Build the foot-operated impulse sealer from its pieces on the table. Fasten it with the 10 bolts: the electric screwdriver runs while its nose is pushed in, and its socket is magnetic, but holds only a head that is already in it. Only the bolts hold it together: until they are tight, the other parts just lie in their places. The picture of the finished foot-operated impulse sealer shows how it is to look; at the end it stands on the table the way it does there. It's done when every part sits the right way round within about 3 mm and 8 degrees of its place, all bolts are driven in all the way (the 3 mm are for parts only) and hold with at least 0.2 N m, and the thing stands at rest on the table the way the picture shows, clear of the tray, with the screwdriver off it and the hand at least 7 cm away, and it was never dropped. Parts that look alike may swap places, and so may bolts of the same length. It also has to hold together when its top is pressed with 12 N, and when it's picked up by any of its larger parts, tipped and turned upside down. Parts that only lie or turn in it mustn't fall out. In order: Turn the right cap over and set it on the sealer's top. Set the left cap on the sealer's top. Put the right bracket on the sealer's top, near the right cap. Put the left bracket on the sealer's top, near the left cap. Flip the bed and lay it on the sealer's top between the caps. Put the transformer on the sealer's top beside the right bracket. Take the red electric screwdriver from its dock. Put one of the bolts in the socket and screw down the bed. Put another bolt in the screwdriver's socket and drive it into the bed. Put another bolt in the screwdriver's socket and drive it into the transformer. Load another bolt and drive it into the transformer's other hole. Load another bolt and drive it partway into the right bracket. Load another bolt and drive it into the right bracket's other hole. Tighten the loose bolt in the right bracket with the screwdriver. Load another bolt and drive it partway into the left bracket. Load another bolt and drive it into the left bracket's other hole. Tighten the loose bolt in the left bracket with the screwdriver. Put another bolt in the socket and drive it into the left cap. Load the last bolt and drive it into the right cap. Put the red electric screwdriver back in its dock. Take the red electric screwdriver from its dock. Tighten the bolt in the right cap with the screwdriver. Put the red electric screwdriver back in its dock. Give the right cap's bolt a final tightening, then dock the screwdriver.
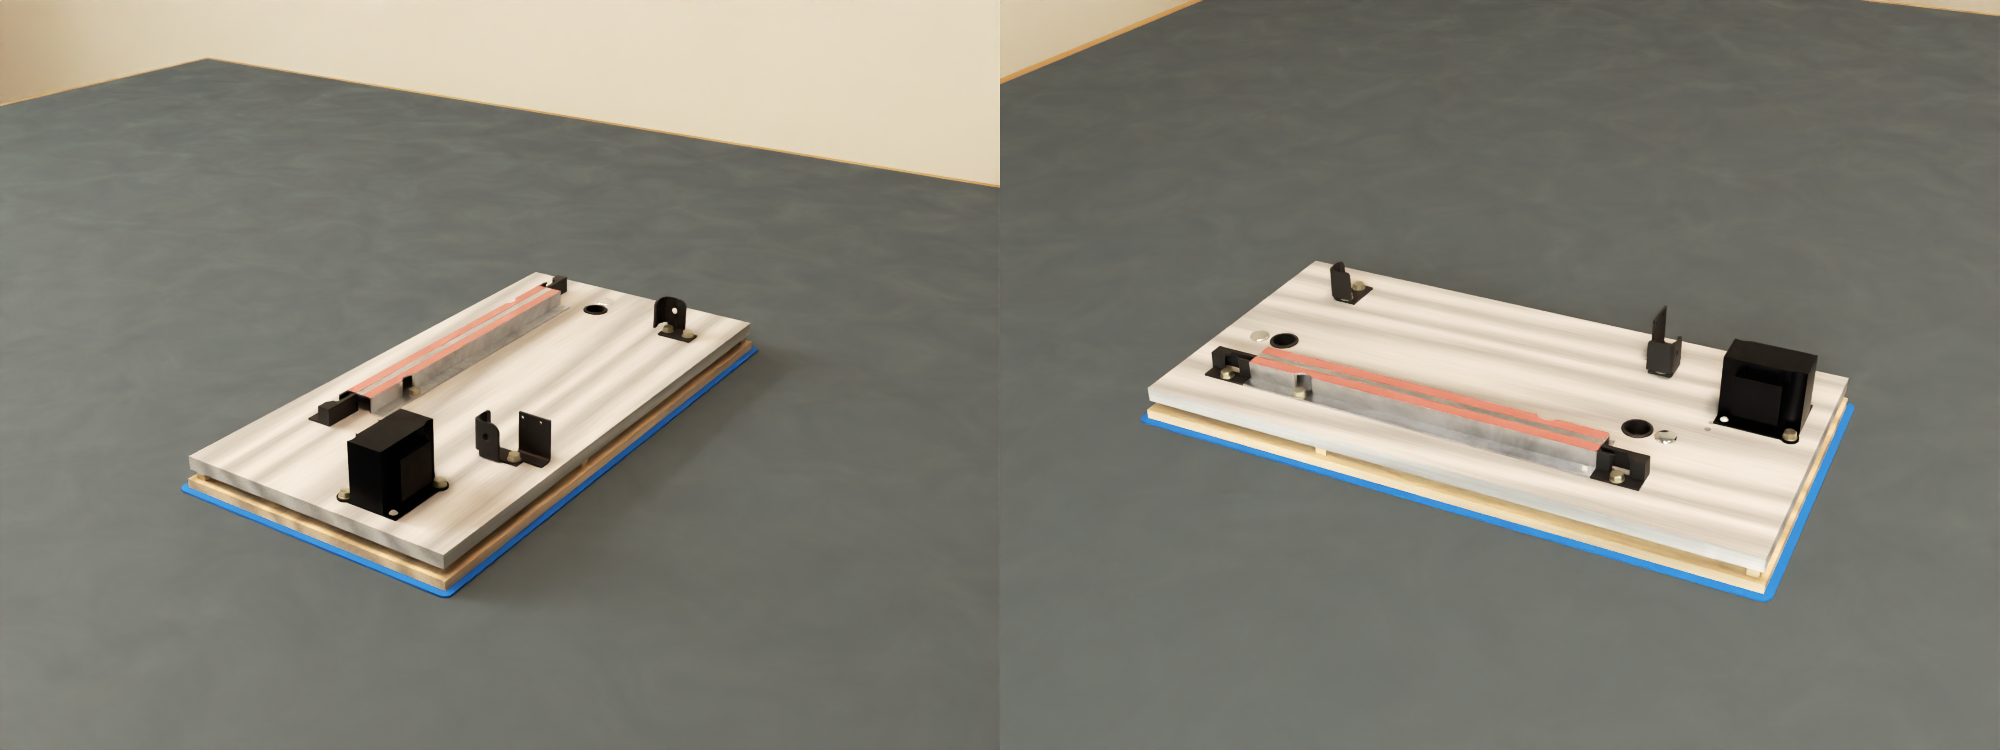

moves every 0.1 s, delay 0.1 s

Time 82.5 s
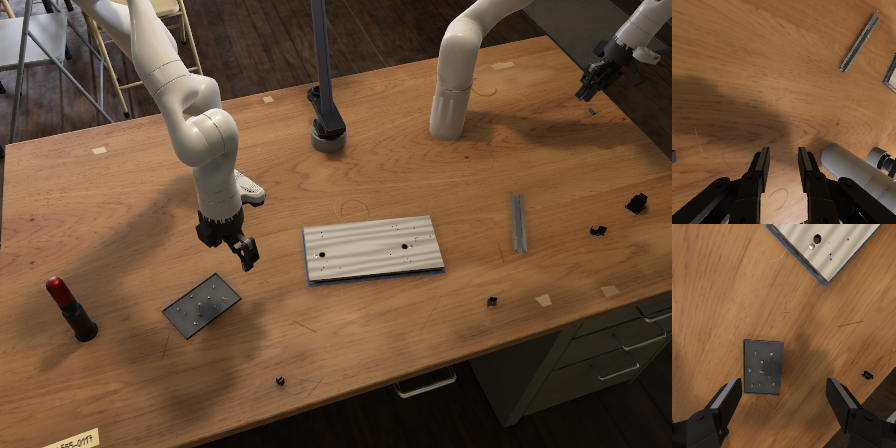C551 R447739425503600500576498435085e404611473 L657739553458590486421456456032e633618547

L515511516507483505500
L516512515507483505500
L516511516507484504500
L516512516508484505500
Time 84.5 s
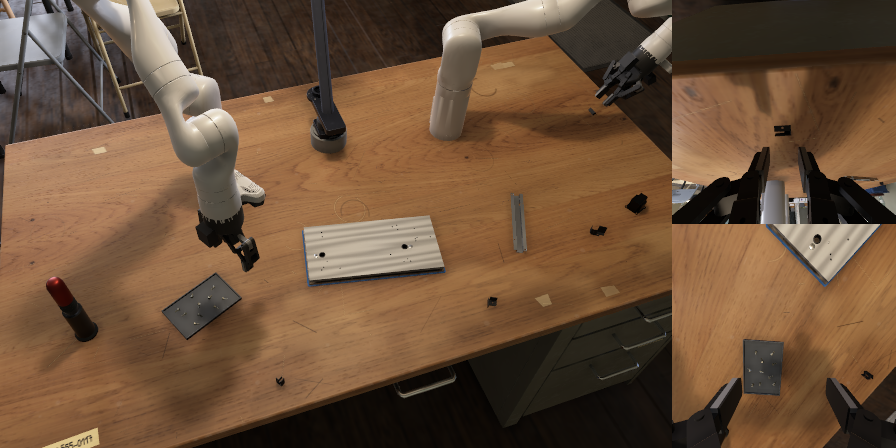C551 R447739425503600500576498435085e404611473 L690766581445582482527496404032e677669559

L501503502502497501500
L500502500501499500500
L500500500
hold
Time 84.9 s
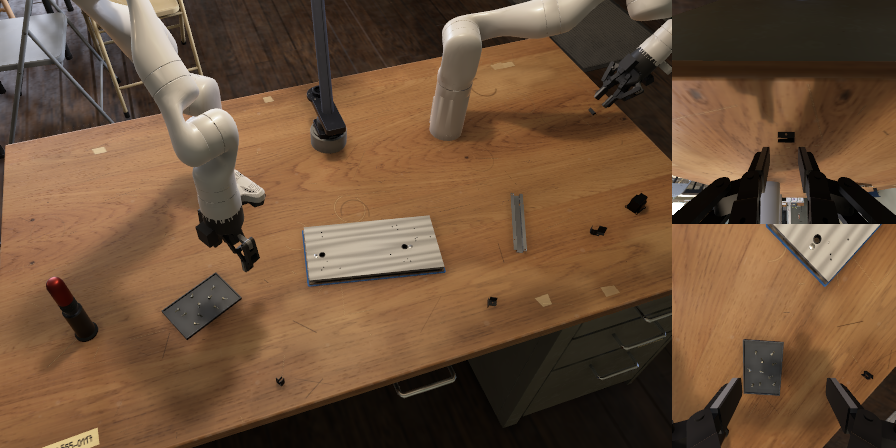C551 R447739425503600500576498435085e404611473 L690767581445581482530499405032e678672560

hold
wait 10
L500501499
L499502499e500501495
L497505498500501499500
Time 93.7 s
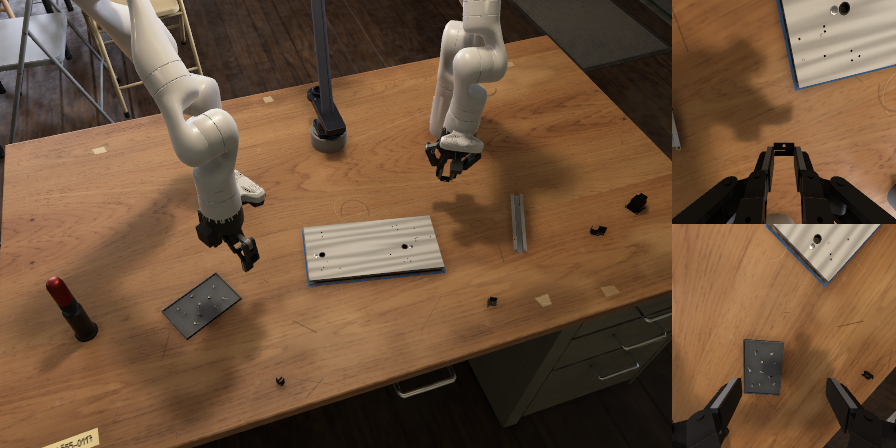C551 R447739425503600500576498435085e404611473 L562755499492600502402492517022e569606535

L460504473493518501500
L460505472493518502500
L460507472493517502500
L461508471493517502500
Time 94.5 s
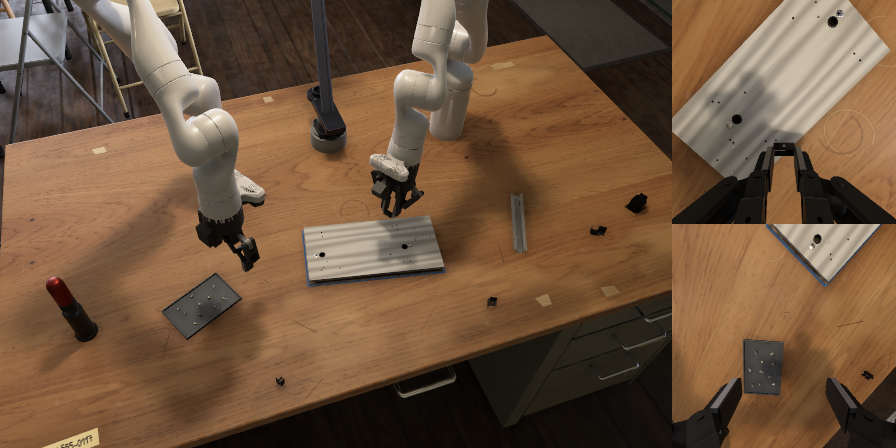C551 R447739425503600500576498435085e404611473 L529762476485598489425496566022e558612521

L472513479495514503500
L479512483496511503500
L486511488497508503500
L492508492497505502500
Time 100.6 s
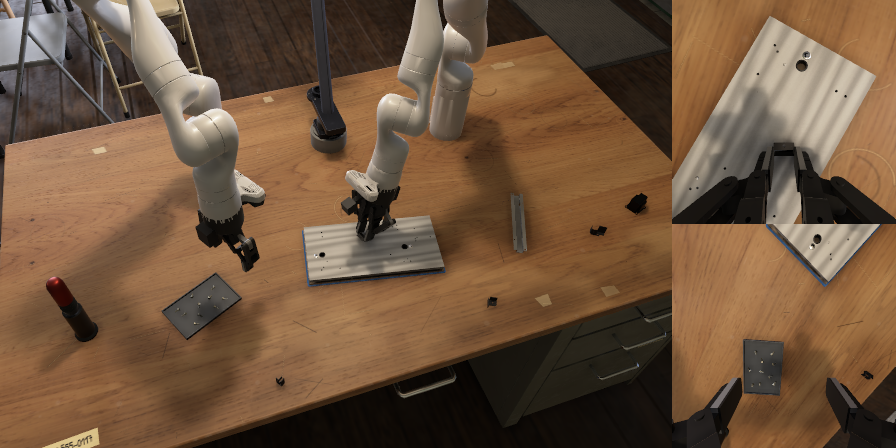C551 R447739425503600500576498435085e404611473 L516770467477596485442499581022e555621507

L499503500
L499503499
L500503500
L500502500
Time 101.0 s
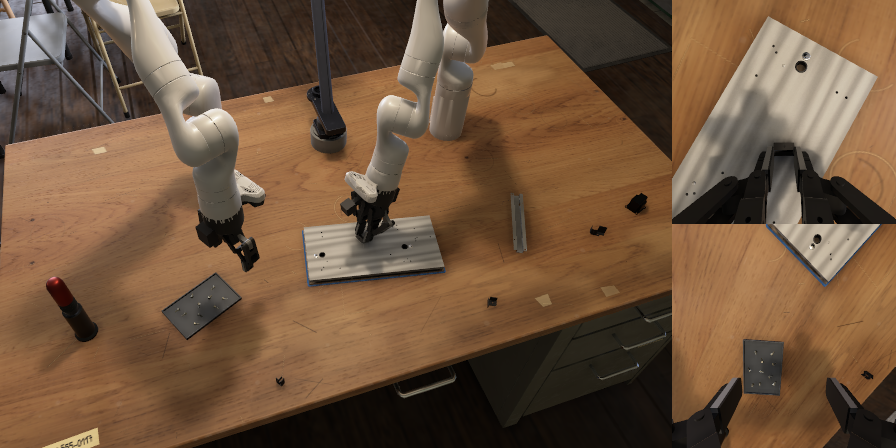C551 R447739425503600500576498435085e404611473 L516771466476596484442499582022e555621506

L500502501
L500503501
L500504501
hold
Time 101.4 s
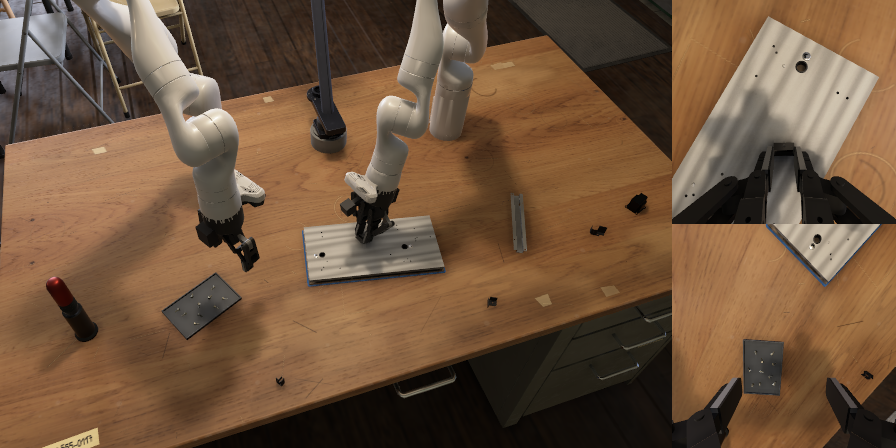C551 R447739425503600500576498435085e404611473 L516771466476596484442500582022e555622506

L500500500
hold
L500500500
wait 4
L500500500500500500514
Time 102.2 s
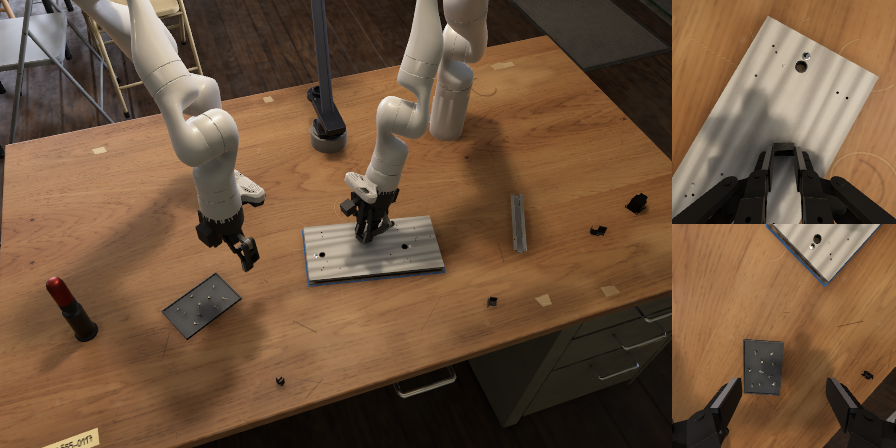C551 R447739425503600500576498435085e404611473 L516771466476596484442499582022e555622506

L500500500500500500510
hold
hold
hold
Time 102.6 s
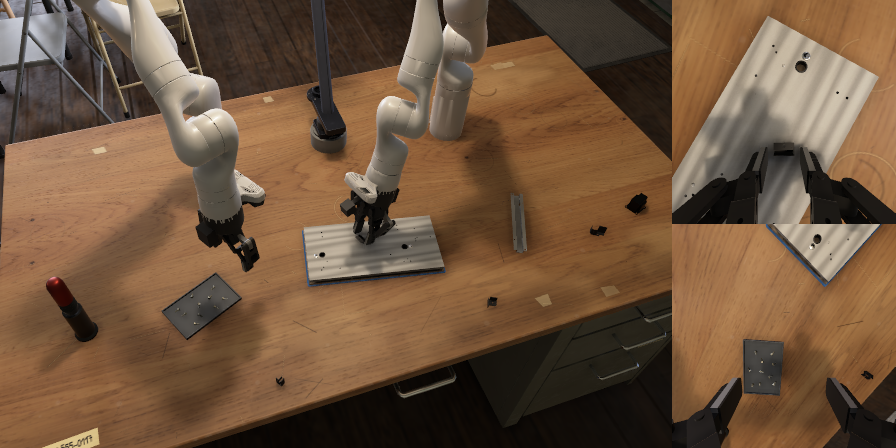C551 R447739425503600500576498435085e404611473 L516771466476596484442499582031e555622506

hold
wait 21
L501498501
L501495501
L502491502
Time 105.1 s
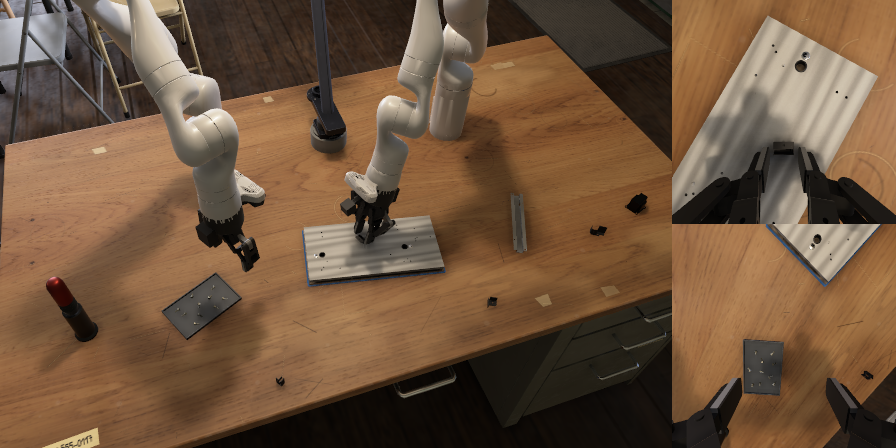C551 R447739425503600500576498435085e404611473 L516770467476596484442499582032e555621506

L503489502500501500500
L503486501500503499500
L502485501501505497500
L501487501501509496500
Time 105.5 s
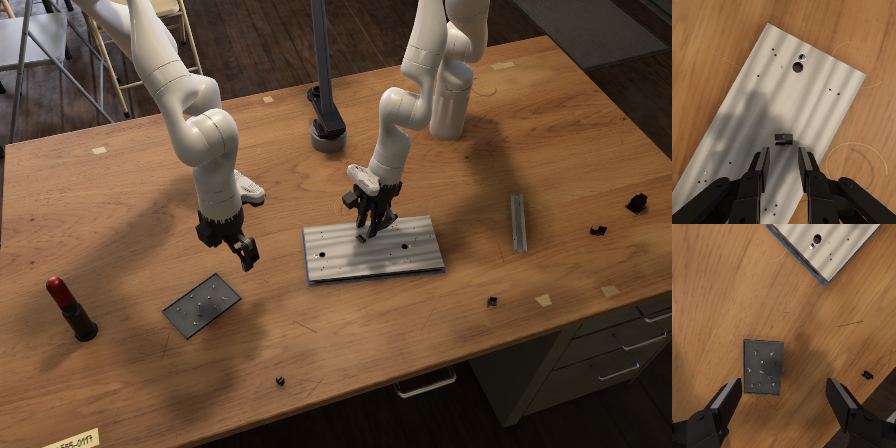C551 R447739425503600500576498435085e404611473 L517765467477596485445500583032e557619510

L500492502501512494500
L499494501501515493500
L497496501501516492500
L498499500501516491500
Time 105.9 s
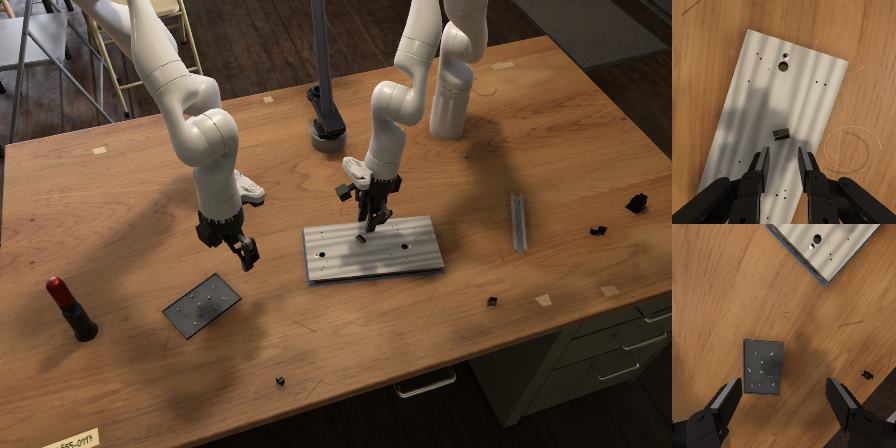C551 R447739425503600500576498435085e404611473 L518761467483598490461503592032e556617513

L495499501501516491500
L496499500501516491500
L496500501500516491500
L496502501500516491500
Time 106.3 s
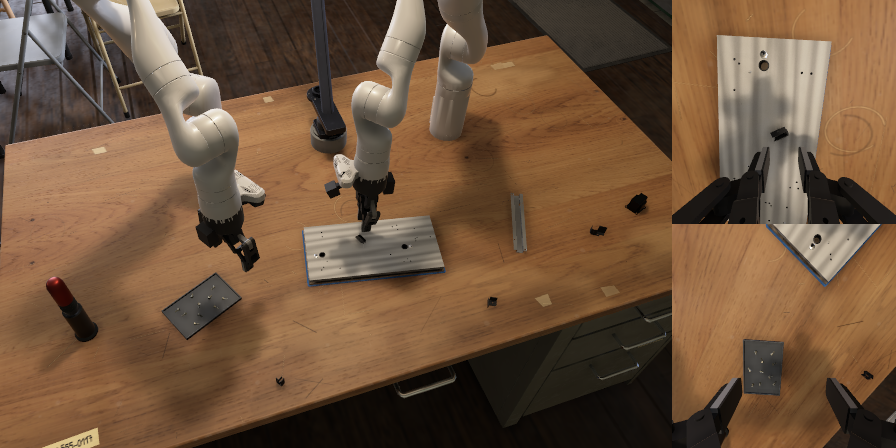C551 R447739425503600500576498435085e404611473 L517761467494600494485505599032e550619513

L495501502500516490500
L496501501499515490500
L496501501499515490500
L497501501499515490500
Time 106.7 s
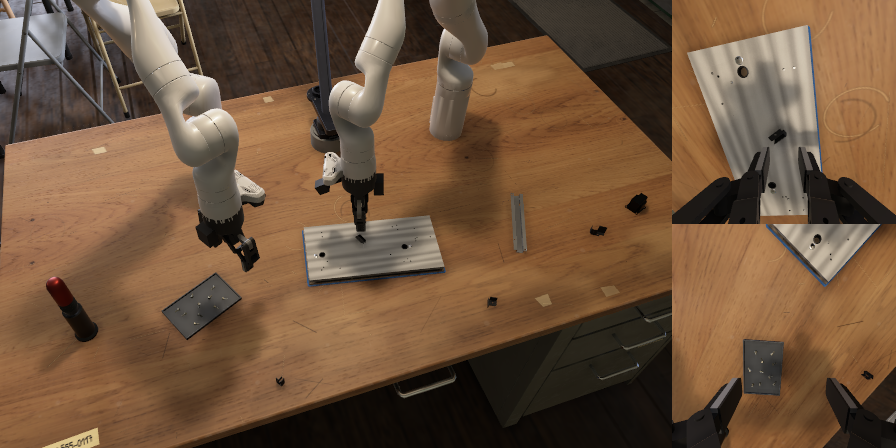C551 R447739425503600500576498435085e404611473 L516761467506600493509507599032e543621514

L496501502498516490500
L496502502497516490500
L496502502497515490500
L496501501497515490500
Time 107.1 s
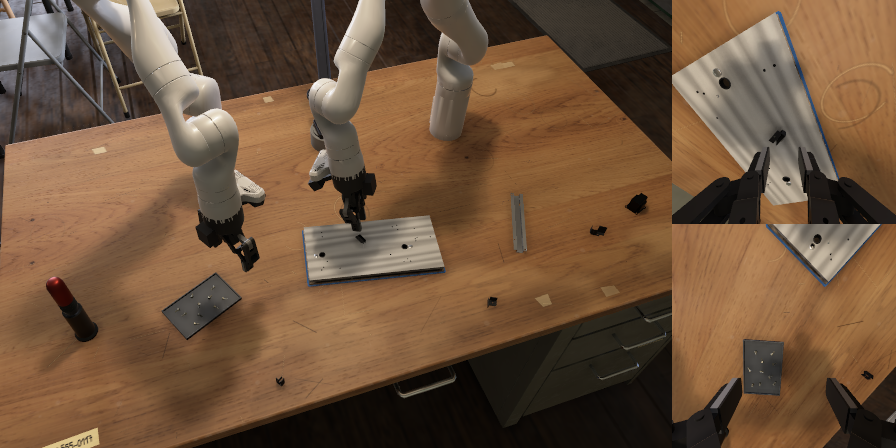C551 R447739425503600500576498435085e404611473 L516761467518597487533506594032e535623516

L496502501497515490500
L497503502496514490500e477506513
L497503502496514490500
L497503502495515490500
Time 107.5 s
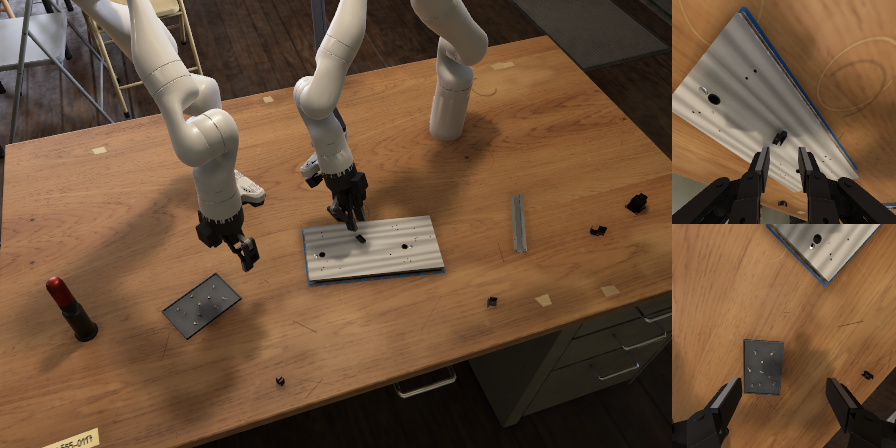C551 R447739425503600500576498435085e404611473 L514761467528593477554505584032e527626520

L498503502495515490491
L497504503495515490500
L499503501494514490500
L500504501495512491500
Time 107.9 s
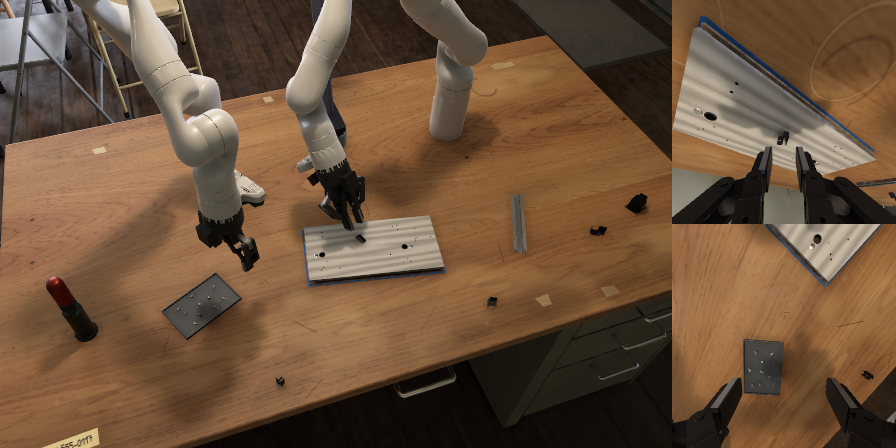C551 R447739425503600500576498435085e404611472 L513762467535586464571501570022e519628526

L499502500495510493500
L500501500496508496500
L500501501498505497500
hold
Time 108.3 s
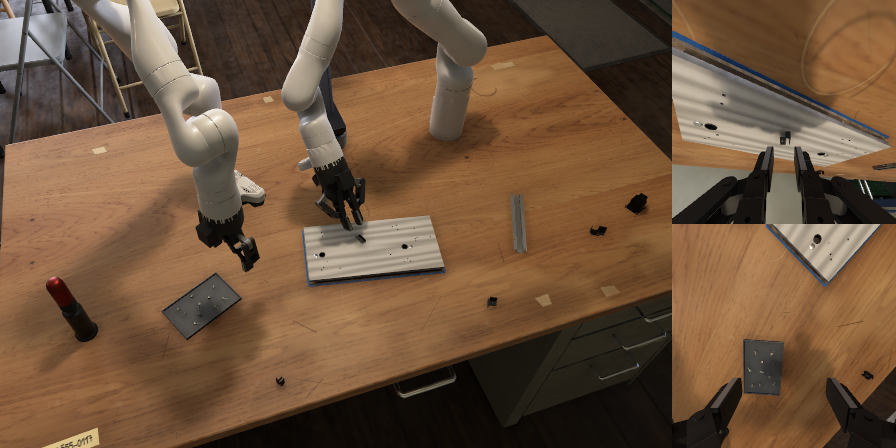C551 R447739425503600500576498435085e404611472 L513762466536581453580498560023e512631532

hold
L500500499
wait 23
L500501500
L501502499
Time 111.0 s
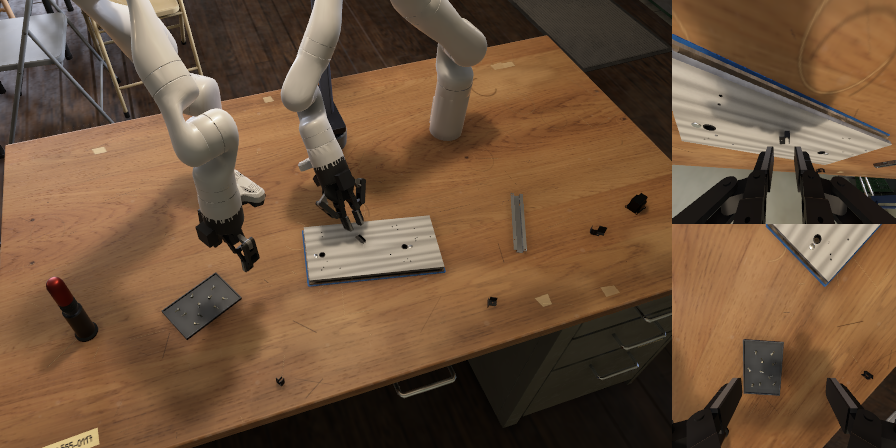C551 R447739425503600500576498435085e404611473 L513762466537580453581498559023e512631533

L502504498
L504506497
L504508496500500501500
L504509495
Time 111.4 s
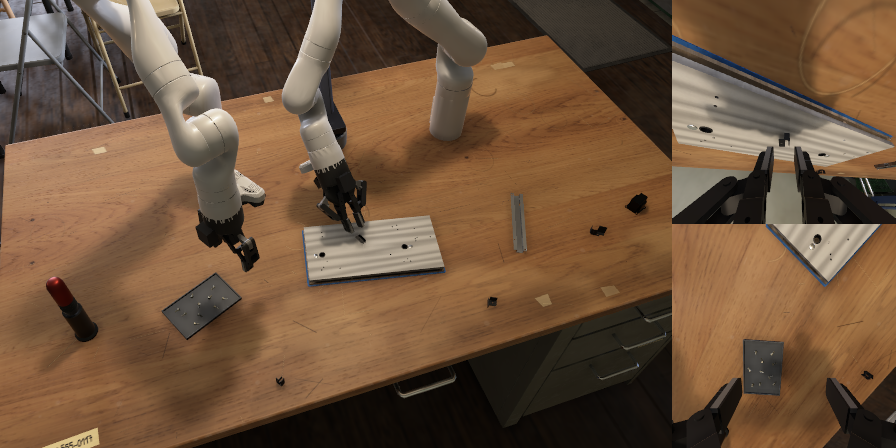C551 R447739425503600500576498435085e404611473 L514764465537580453581497559023e511632532

L504509495
L503508496
L503505497
L501503498
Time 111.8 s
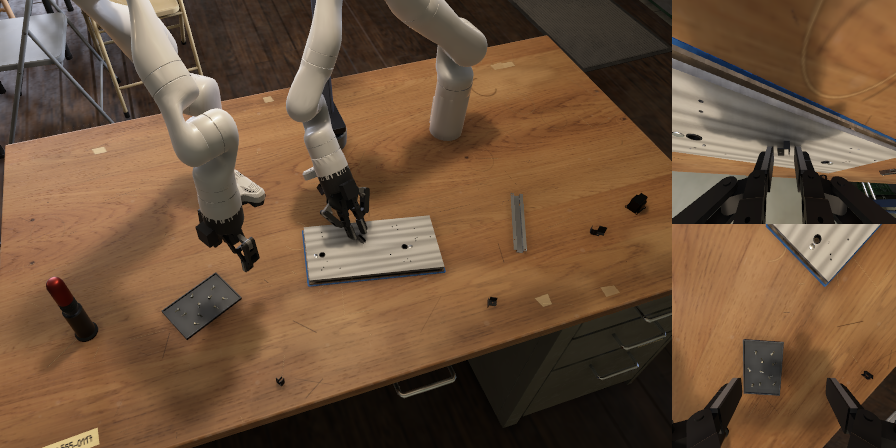C551 R447739425503600500576498435085e404611473 L516768463536580453581498559023e509634530

L501501499
L500500499
hold
hold
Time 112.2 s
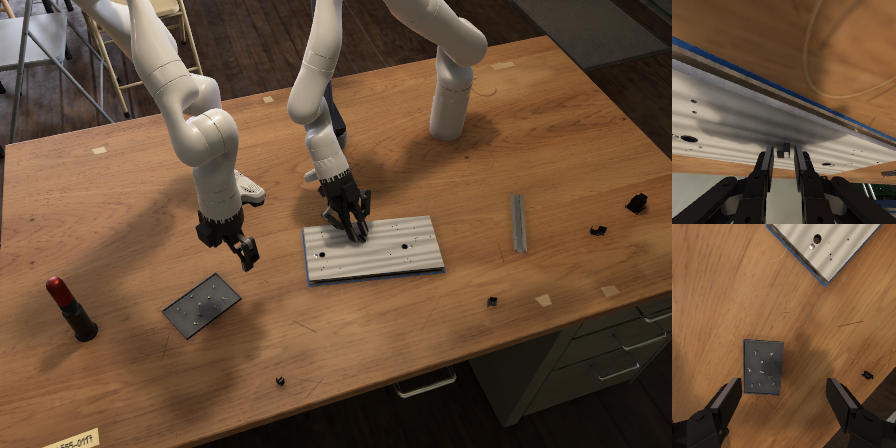C551 R447739425503600500576498435085e404611473 L516769463536580453581498559023e509635529

hold
hold
L500500500500500500487
hold
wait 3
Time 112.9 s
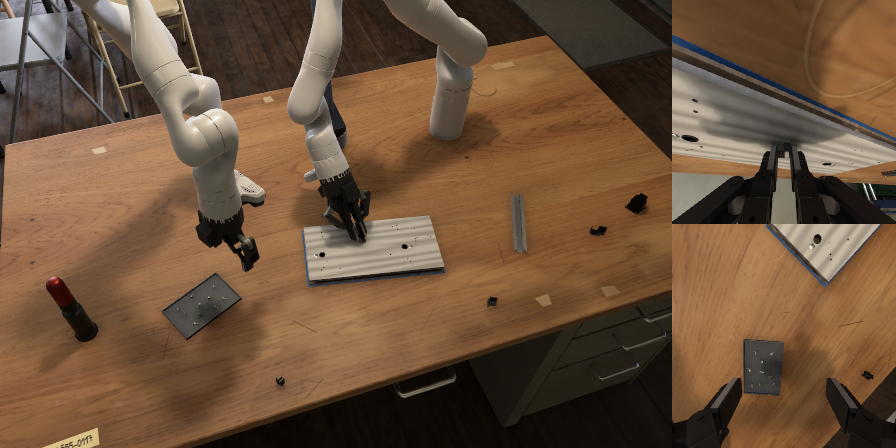C551 R447739425503600500576498435085e404611473 L516769462536581453581498559014e509635529

L500500500500500500496
L500500500500500500505
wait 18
L500498501
L500496501501500500500
L500493500503500502500
L500492499505500504500
L501492499508500507500
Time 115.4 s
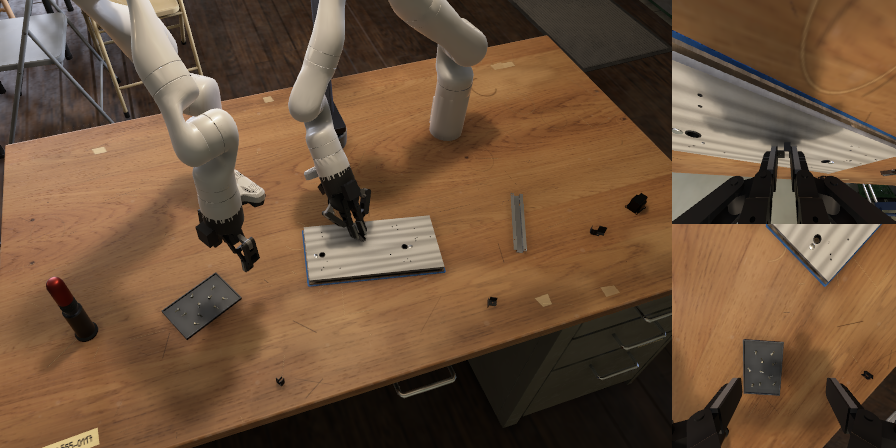C551 R447739425503600500576498435085e404611473 L516767463535582455581498559014e511633529

L501492499511500509500
L502493497514500510500
L501494497515500511500
L502495497515499511500
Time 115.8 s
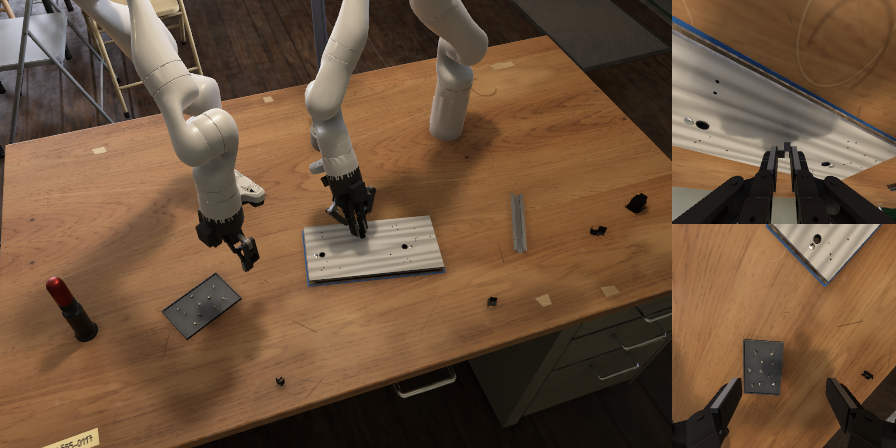C551 R447738425503600500576498435085e404611473 L516764462524592470581498558014e526626520

L502495498515500511500
L502495498516500512500
L502496498516500512500
L502496497516499512500e543509470
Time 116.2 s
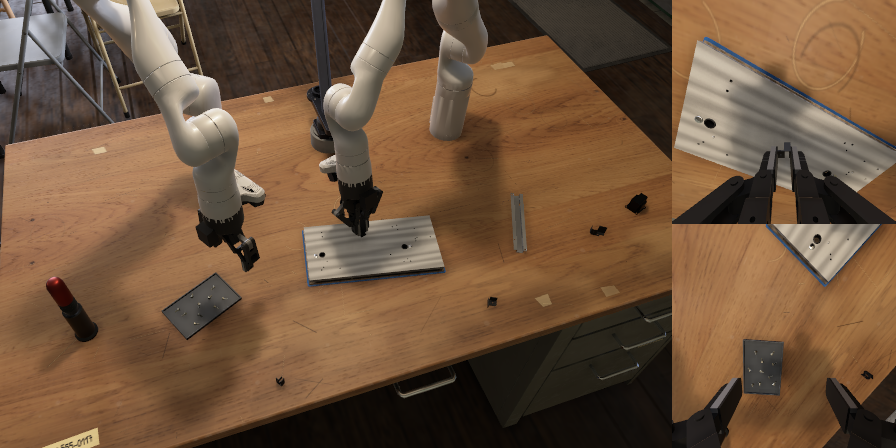C551 R447738425503600500576498435085e404611473 L517763462509599490581498558014e546624508

L502498498517500512500
L502499497517500512500
L502501497516500512500
L502503497516500513500
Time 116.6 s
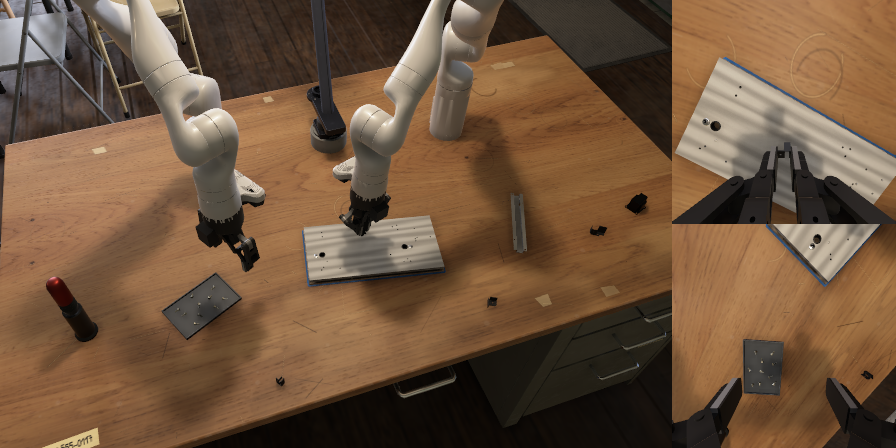C551 R447738425503600500576498435085e404611473 L517763461493599514582498558014e563629495

L502505498516499513500
L503507498517499512500
L502507498516500512500
L502507499516500512500
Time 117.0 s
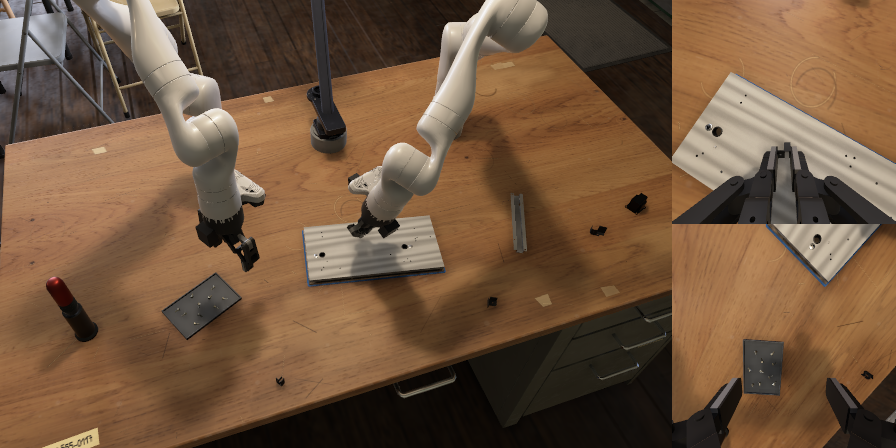C551 R447738425503600500576498435085e404611473 L517765461476590535581499558014e577640482

L501507499516500512500
L501507499516500512500
L502508499516500511500
L501507500515500510500
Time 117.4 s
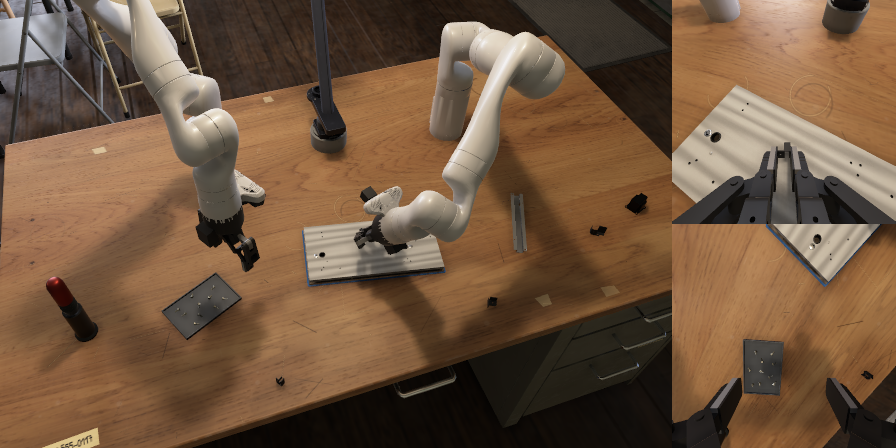C551 R447738425503600500576498435085e404611473 L518767461462575554582500558014e587658471

L500506500512500509500
L500505500509500507500
L500503500506500504500
hold
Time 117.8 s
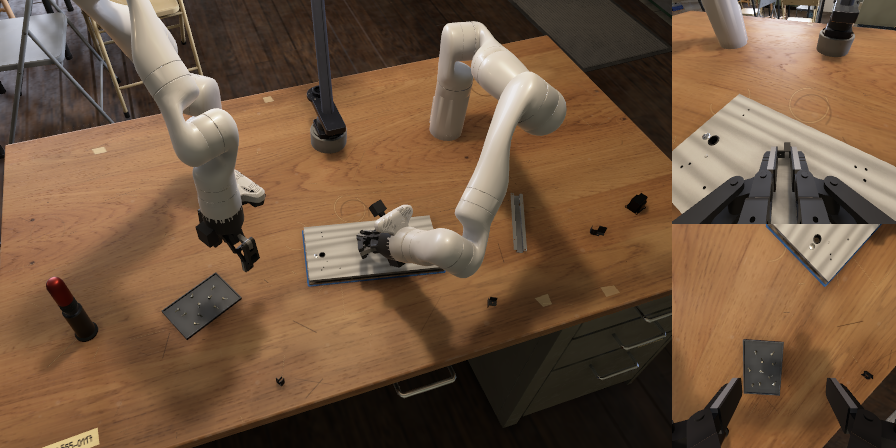C551 R447739425503600500576498435085e404611473 L517769461454561565582500558014e591674465

hold
L500501500500500500500
hold
hold
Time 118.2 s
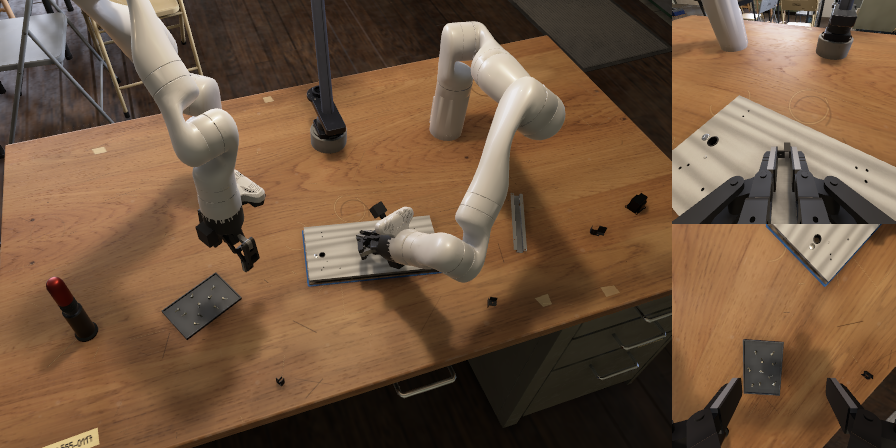C551 R447739425503600500576498435085e404611473 L517769462454559566582500558014e591677464

hold
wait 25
L500502500500499501500
L500504499
L500504499500499500500
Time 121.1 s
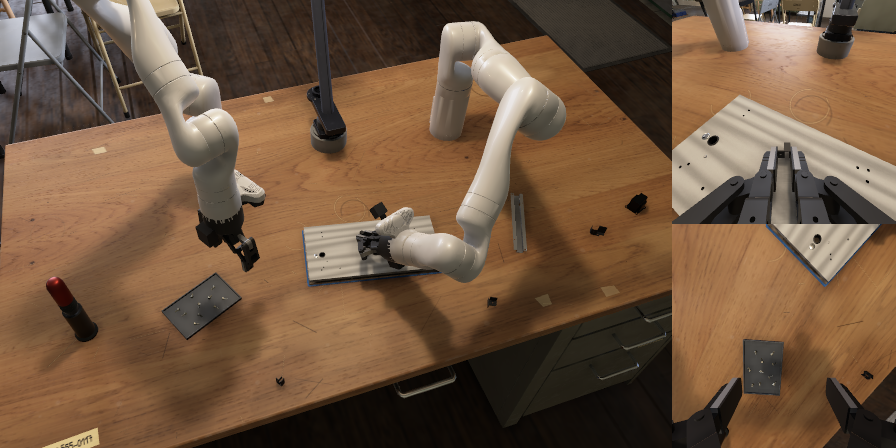C551 R447739425503600500576498435085e404611473 L517770461453559565581500558014e592677464

L500503499
L500502500
L500502500
L500502501
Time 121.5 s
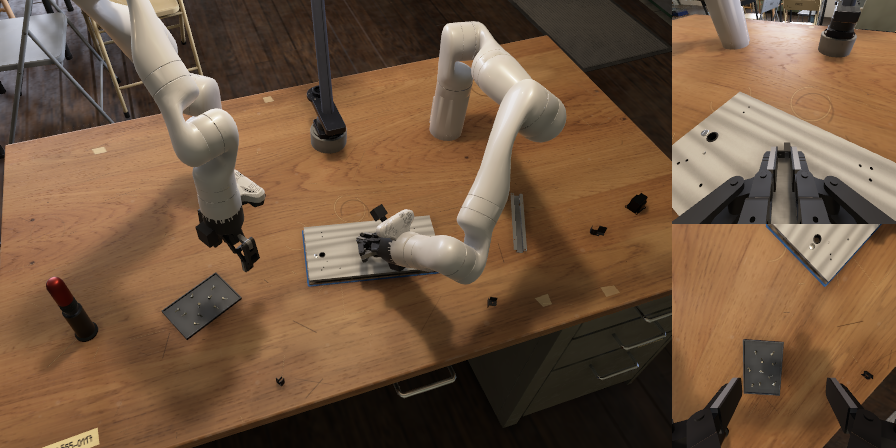C551 R447739425503600500576498435085e404611473 L517771461452559565581500559014e592678464

L500503501
hold
L500504500
hold
L500500500
hold
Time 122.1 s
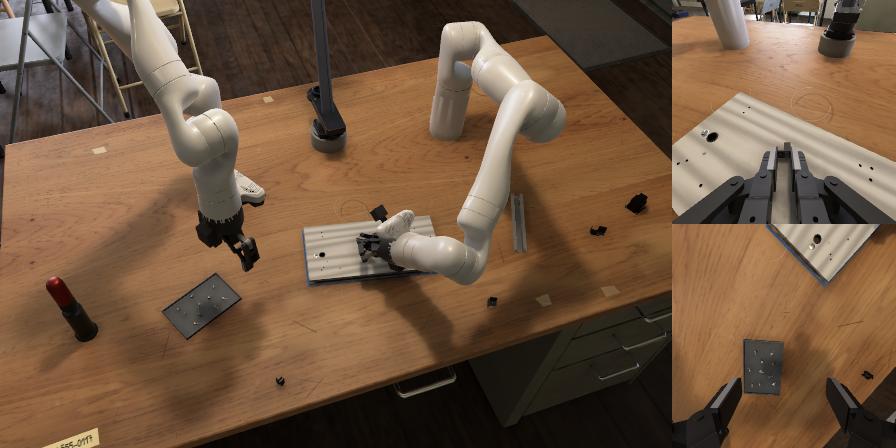C551 R447739425503600500576498435085e404611473 L517771461452559565581500559014e592678464

hold
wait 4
L500500501500500500514
L500500501500500500510
hold
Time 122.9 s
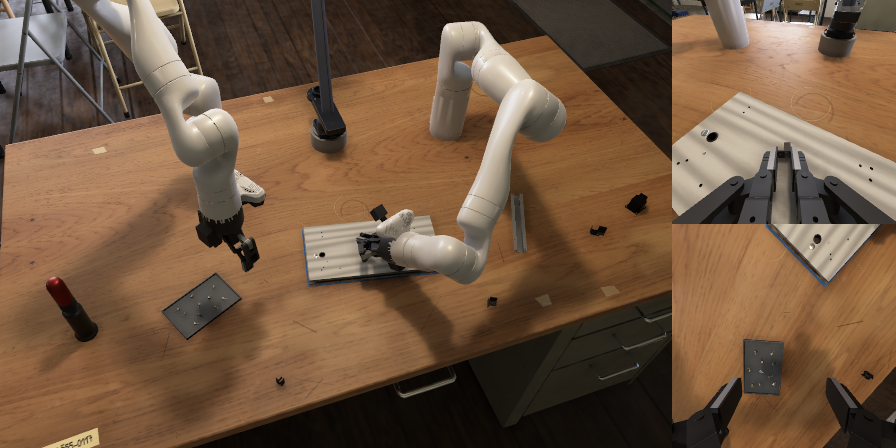C551 R447739425503600500576498435085e404611473 L517771461452559565581500559014e592678464

hold
hold
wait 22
L501499499
L502497497
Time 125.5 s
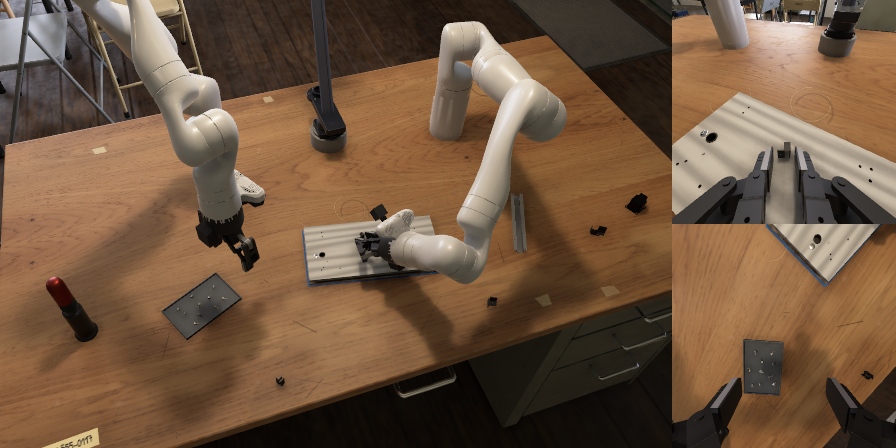C551 R447739425503600500576498435085e404611473 L517771461452559565581500559024e592678464

L504494494499500500500
L506490493498500499500
L507488492497500498500
L505488493494500496500
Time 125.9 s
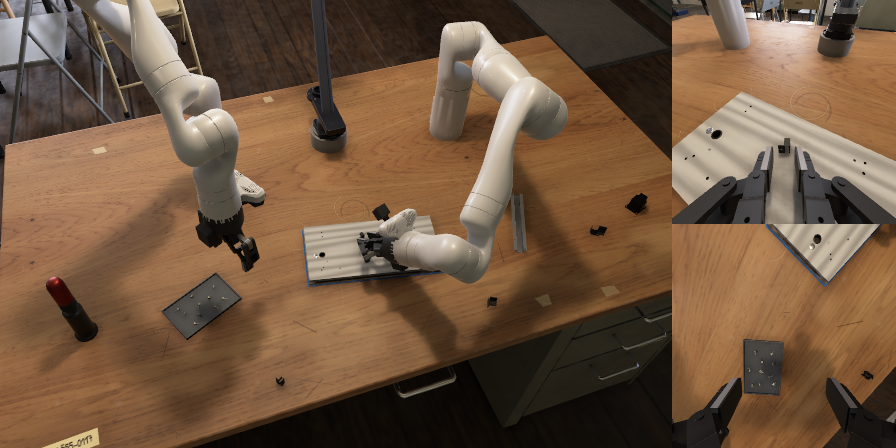C551 R447739425503600500576498435085e404611473 L519769459453560564581501559024e593676465

L503489496491500493500
L499490501488500490500
L497494504486500488500
L496496506486500488500
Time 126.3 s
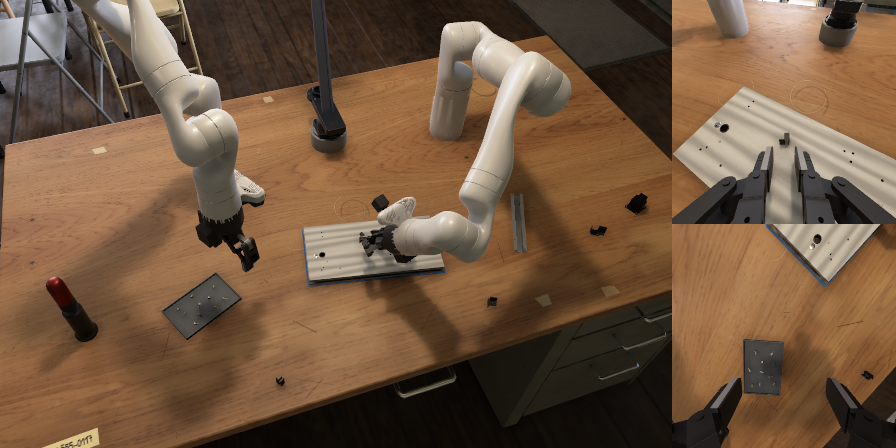C551 R447739425503600500576498435085e404611473 L521764457459572556581500559024e591663469

L496497506485500488500
L495497507485500488500
L495498507485500488500
L497499507485500488500
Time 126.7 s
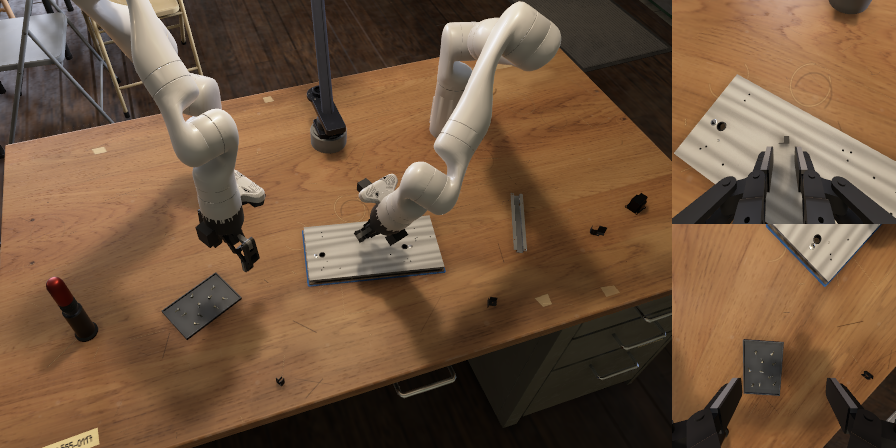C551 R447739425503600500576498435085e404611472 L519763459473588538581499559024e582645479

L496499506485500489500
L495499506485500489500
L495500507485500488500
L494499508484500488500
